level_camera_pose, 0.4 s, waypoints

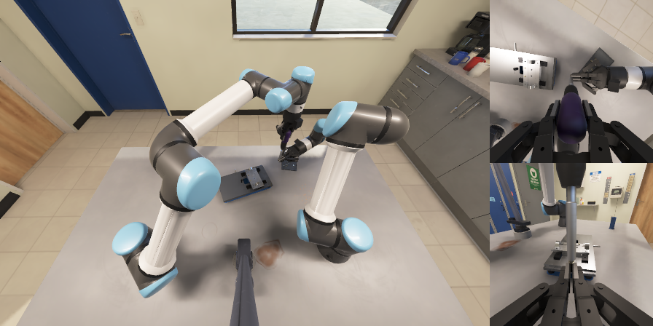R 218 746 590, -85 14 -50, -51 0 86, 3. L 199 547 581, 0 100 0, 87 0 49, 34. Camera 1616, 0 80 60, 100 0 0
R554686398415514450449500586003 L550637395500600500587500549034

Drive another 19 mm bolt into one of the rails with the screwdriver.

R554686398415514450449500586000 L550637395500600500587500549025
